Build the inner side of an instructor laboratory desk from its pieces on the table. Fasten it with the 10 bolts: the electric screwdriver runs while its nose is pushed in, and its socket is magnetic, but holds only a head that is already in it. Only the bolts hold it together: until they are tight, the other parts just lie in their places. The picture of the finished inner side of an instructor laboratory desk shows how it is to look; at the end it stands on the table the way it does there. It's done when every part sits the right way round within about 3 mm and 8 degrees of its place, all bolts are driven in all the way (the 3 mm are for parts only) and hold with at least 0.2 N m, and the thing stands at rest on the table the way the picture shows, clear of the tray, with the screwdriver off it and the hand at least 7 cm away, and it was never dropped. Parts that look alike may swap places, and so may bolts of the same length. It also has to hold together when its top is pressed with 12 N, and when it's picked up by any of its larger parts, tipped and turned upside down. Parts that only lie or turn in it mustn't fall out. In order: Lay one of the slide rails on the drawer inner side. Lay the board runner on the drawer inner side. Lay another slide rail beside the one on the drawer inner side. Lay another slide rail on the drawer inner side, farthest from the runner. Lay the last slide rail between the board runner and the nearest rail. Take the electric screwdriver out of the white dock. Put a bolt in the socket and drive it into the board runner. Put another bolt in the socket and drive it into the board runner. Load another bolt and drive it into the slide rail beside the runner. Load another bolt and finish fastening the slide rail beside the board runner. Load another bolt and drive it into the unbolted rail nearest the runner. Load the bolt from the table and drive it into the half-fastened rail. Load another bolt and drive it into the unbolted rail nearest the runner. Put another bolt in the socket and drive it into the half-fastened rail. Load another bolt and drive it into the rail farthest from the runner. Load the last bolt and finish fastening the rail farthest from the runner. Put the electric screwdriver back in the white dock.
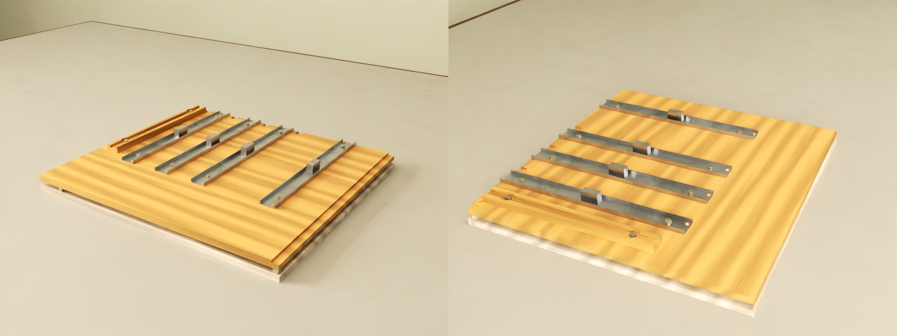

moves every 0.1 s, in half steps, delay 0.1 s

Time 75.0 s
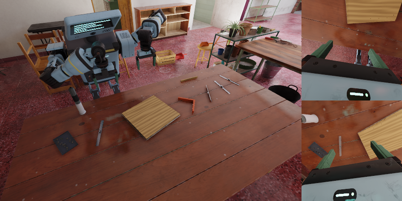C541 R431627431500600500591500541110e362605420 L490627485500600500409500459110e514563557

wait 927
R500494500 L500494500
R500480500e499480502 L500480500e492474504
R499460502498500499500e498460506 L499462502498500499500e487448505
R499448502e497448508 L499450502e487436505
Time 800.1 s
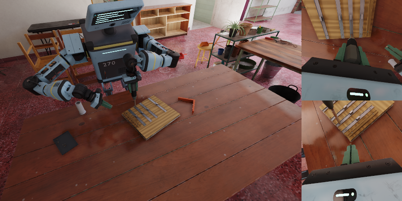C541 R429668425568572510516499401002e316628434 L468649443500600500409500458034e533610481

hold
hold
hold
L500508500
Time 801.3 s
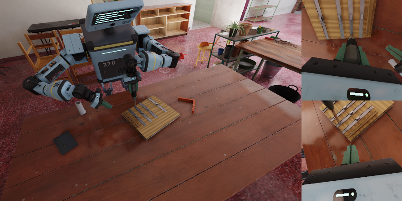C541 R429669425568572510516499401002e316628434 L468650443500600500409500458034e533611481

hold
hold
L500508500
hold
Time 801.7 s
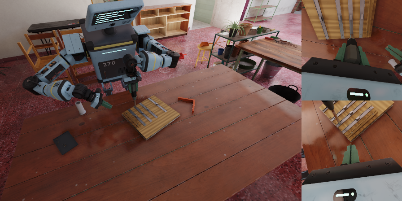C541 R429669425568572510516499401002e316628434 L468650443500600500409500458034e533611481

L500508500
hold
L500508500
hold
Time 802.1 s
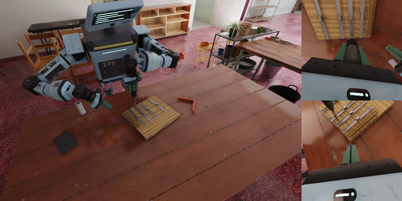C541 R429669425568572510516499401002e316628434 L468650443500600500409500458034e533611481

L500508500
hold
hold
hold
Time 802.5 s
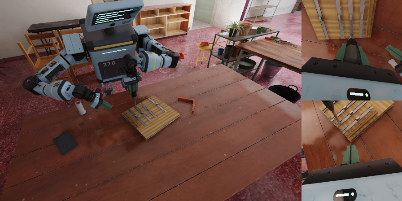C541 R429669425568572510516499401002e316628434 L468650443500600500409500458034e533611481

hold
hold
hold
hold
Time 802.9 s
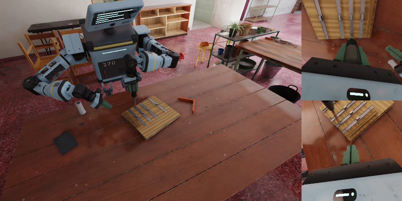C541 R429669425568572510516499401002e316628434 L468650443500600500409500458034e533611481

hold
Re518602544 Le453632504
hold
hold
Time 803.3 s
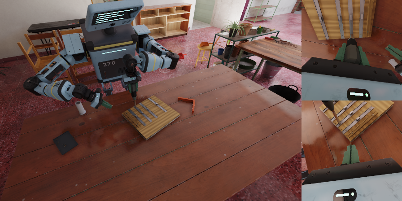C541 R430668426568572511517499401002e317632436 L467650443500600500409500459034e530619480

hold
R503500500500500500500
L500504500
L499490502e508480499
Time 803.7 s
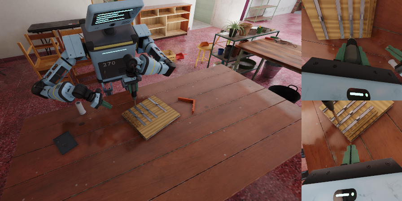C541 R429669425568572510516499401002e318640440 L468650443500600500409500458034e527627481

L499472502500500503500e516456494
L496450495500504510500e522440496
L495438487497506518500e524436500
L491446479493510524500e526450508
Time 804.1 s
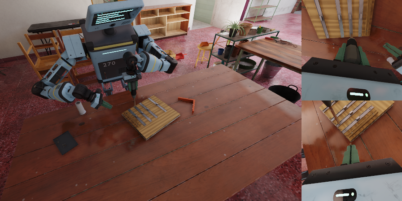C541 R429669425568572511516500401002e318641440 L467644443496600500409497459034e530619480

L487462476492512529500e525470513
L487470474493512531500e523486516
L487476474491512533500
L486478475489514534500
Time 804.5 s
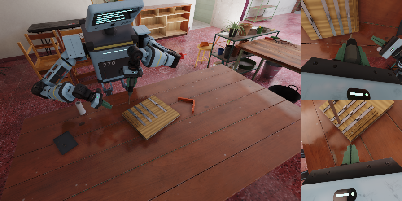C541 R429669425568572511516500401002e318641440 L465635438475597496409476468033e535612483

L487478476490512532500
L487478476490512532500
L487478476488512531500
L489482480489508526500e505518511
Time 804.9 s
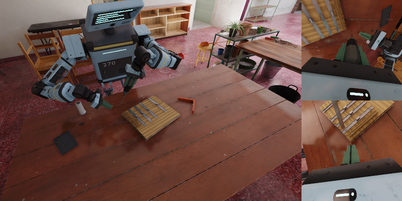C541 R429669425568572511516500401002e318640440 L462631433452587493415451480034e537617485

L493486485492506519500
L497490490496504509500
hold
L499498502499500502500
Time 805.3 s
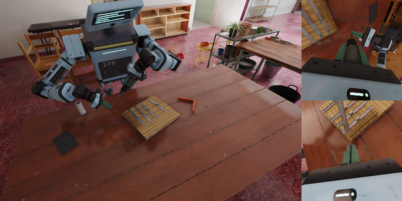C541 R429669425568572511516500401002e318640440 L460628429439579491422439487034e537620487

hold
hold
hold
hold
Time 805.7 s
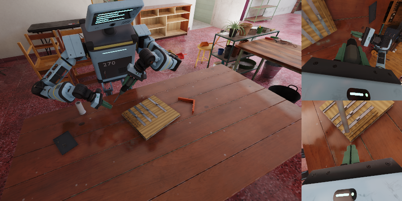C541 R429669425568572511516500401002e318640440 L460628429439579490422438487034e537620487

L500498500
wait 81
R500498500
R504490501
R512480501
R516476501
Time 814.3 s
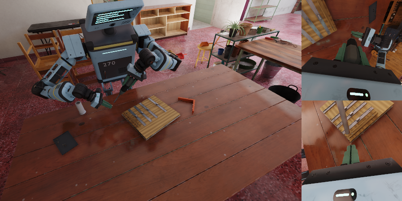C541 R430667425568572511516500401002e319640440 L460628429439579490422438487034e537620487

R516476501
R513478502
R510484502
R509486501
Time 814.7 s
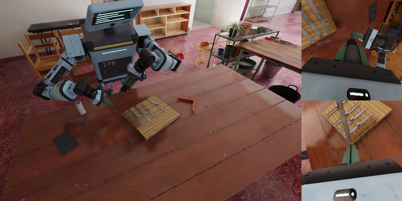C541 R433662426568572511516500401002e322641437 L460628429439579490422438487034e537620487

R507488500
R506490502
R509490501
R510488502
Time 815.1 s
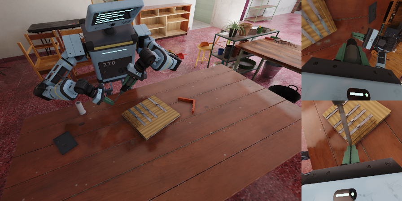C541 R434661426568573511516500401002e324641436 L460627429439579490422438487034e537620487

R510488502
hold
R503492502 L496506499
L496504499
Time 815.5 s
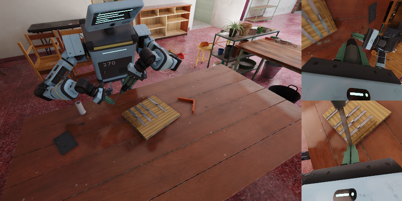C541 R435660426567573510516500401002e326641435 L460627429439579490422438487034e537620487

R503494502
R500500500 L497504500
R497504500
R497502500
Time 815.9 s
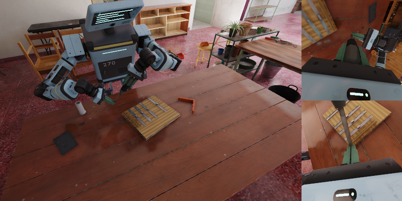C541 R435660426568573510516500401002e325641435 L460627429439579490423438487034e537620487

hold
hold
hold
Re508524510
hold
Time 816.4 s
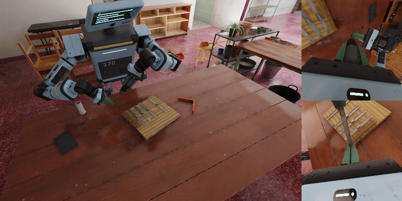C541 R435660426568572511516500401002e325641435 L460628429439578490423438487034e537620487

hold
hold
hold
hold
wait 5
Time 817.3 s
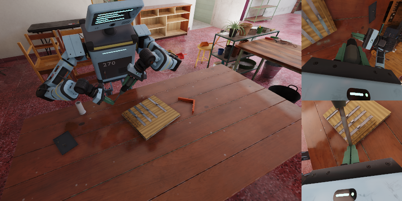C541 R435660426568572511516500401002e326644437 L460628429439578490423438487034e537620487

hold
hold
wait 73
R500502500500500500515
R500502500500500500509
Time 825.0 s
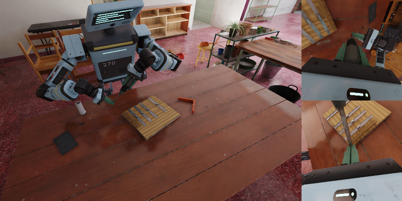C541 R435660426568572511516500401002e326644437 L460628429439578490423438487034e537620487

R499502502
hold
R496502502 L500494500
R490512500
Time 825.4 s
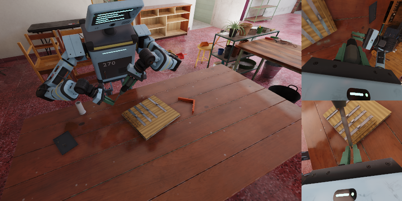C541 R435660426568572511516500401011e326644437 L460628429439579490422438487034e537620487

R480522498498498499500
R460528484495494504500 L499496502
R443530470489490509500 L500496500
R432524457484484513500 L509498494503498495500
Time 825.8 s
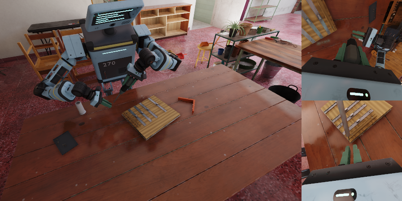C541 R428665424566574510519497402011e321642439 L460627429439579490422438487034e537620487

R427518451481480516500 L522504489505496489500
R424514449480478518500 L538508480508492481500
R424514449481476521500 L551512472511490474500
R423512446481476521500 L558512470512488469500
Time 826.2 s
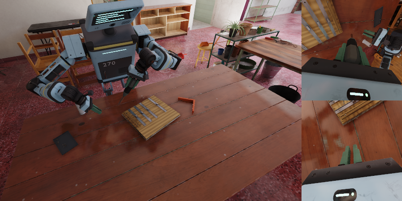C541 R412670413555583508535486407011e313635441 L466629426449585492417448481034e537617485

R421510445482476519500 L559514471510488468500
R422512448485474519500 L559512471509488470500
R426512448486474520500 L558510470507488469500
R427512447485474521500 L558510470507488469500
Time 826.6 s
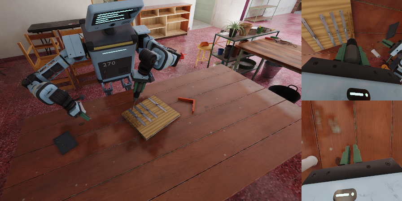C541 R395672401541591507554482418011e309628441 L479632419471596496409471470033e534609482

R426512446485474521500 L557510471507488469500e486458485
R427512444486472520500 L553514473505488472500e488456489
R429512445489472519500 L546518476503490475500
R429510445491472520500 L529524486501494484500
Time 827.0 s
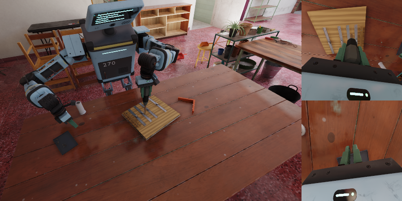C541 R378675389526597504572483433011e308625440 L491636413494600499408494461034e531601478

R425514447490472522500 L512528496502496494500
R423512446490472522500 L503514500
R422514450492472521500 L500502500500500500500
R435518457495476518500
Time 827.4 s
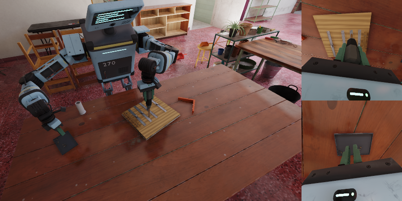C541 R362678377509600501587492451011e310624438 L494640411499600500409499458034e530601478

R451524466497482515500
R472526480499490509500
R490524493
R497516500
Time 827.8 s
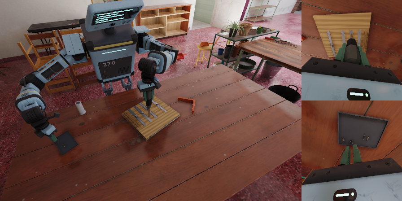C541 R352683371500600500592500462011e312624437 L494640411499600500409499458034e530601478

hold
R502500501
hold
hold
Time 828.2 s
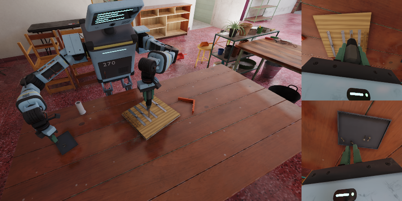C541 R352684371500600500592500461011e312625437 L494640411499600500409499458034e530601478

hold
hold
hold
hold
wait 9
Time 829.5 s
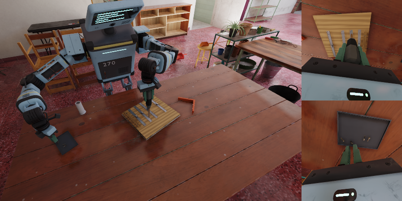C541 R352684371500600500592500461011e312625437 L494640411499600500409499458034e530601478

hold
hold
hold
hold
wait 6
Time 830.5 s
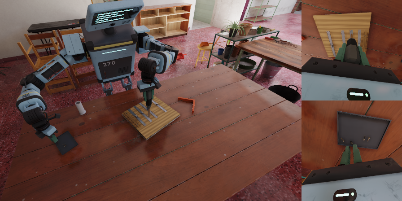C541 R352684371500600500592500461011e312625437 L494640411499600500409499458034e530601478

hold
hold
hold
hold
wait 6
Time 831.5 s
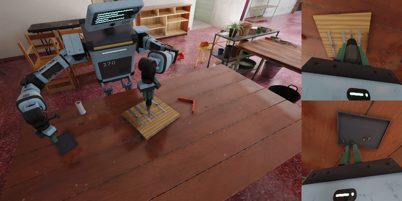C541 R352684371500600500592500461011e312625437 L494640411499600500409499458034e530601478

hold
hold
hold
hold
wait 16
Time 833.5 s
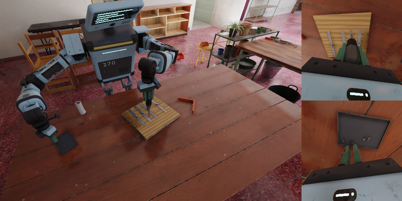C541 R352684371500600500592500461011e312625437 L494640411499600500409499458034e530601478

hold
hold
hold
hold
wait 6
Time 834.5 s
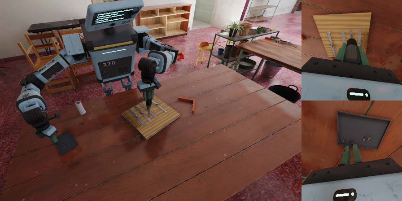C541 R352684371500600500592500461011e312625437 L494640411499600500409499458034e530601478

hold
hold
hold
hold
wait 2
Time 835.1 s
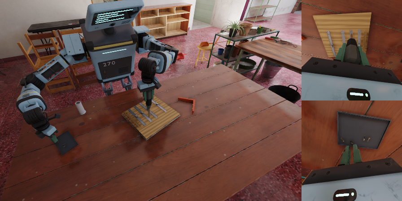C541 R352684371500600500592500461011e312625437 L494640411499600500409499458034e530601478

hold
hold
hold
hold
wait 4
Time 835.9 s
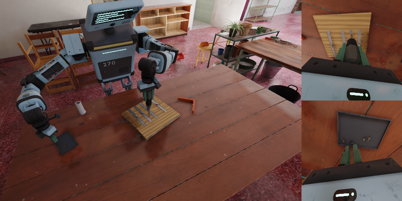C541 R352684371500600500592500461011e312625437 L494640411499600500409499458034e530601478

hold
hold
hold
hold
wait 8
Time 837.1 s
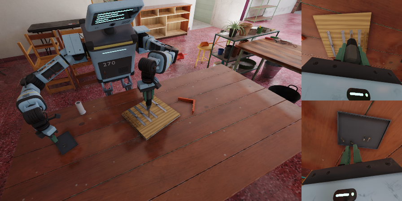C541 R352684371500600500592500461011e312625437 L494640411499600500409499458034e530601478

hold
hold
hold
hold
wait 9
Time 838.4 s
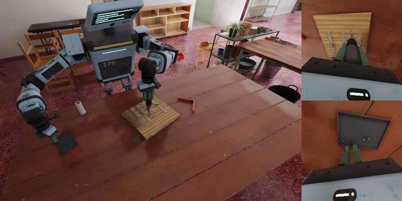C541 R352684371500600500592500461011e312625437 L494640411499600500409499458034e530601478

hold
hold
hold
hold
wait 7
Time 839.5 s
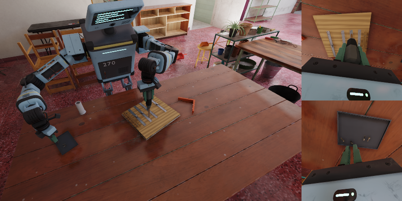C541 R352684371500600500592500461011e312625437 L494640411499600500409499458034e530601478

hold
hold
hold
hold
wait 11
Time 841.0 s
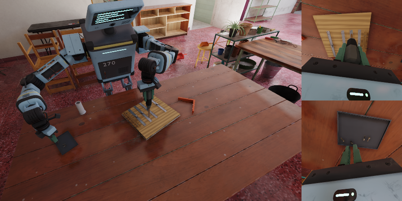C541 R352684371500600500592500461011e312625437 L494640411499600500409499458034e530601478

hold
hold
hold
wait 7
R500502500 L499498502
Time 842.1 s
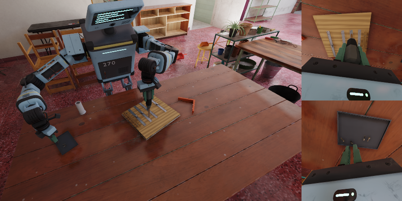C541 R352684371500600500592500461011e312625437 L494640411499600500409499458034e530601478

R504512505 L500508503
R506522512 L500516503
R508526513 L500518503
R506526509500502500500 L500514503
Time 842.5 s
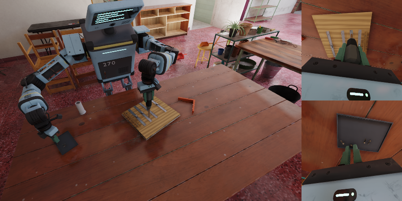C541 R353687373500600500592500461011e312626437 L494643412499600500409499458034e530603478

R504522505 L502512501
R500516500 L500508500
L500506500
R500502500500500500497 L500504500
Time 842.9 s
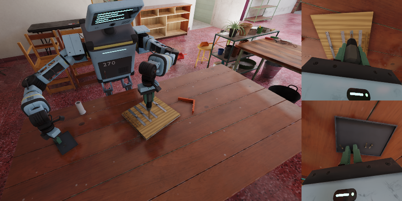C541 R354692374500600500592500461011e312628438 L494646412499600500409499458034e531604478

L499502502
hold
R499500502500500500497 L500498500
hold
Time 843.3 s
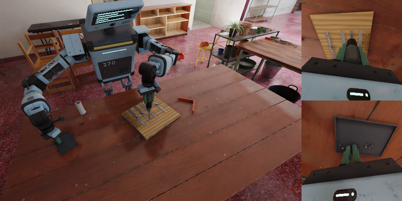C541 R354692374500600500592500461006e312628438 L494647412499600500409499458034e531605479

hold
R500500500500500500507
hold
hold
